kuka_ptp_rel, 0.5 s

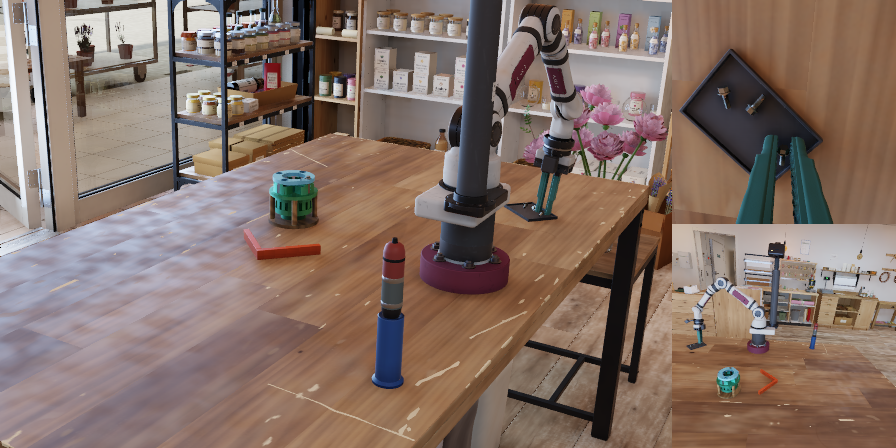R joints 95 49 92 -3 46 157, -14 -443 22, 11 0 -99, -99 3 -11, 11. Camera -580 1514 665, 47 -82 -33, -86 -51 3

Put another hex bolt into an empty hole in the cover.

PTP_REL {A1 -2.07, A2 -7.08, A3 1.97, A4 -0.32, A5 6.37, A6 -5.48}
GRIP(0.0)
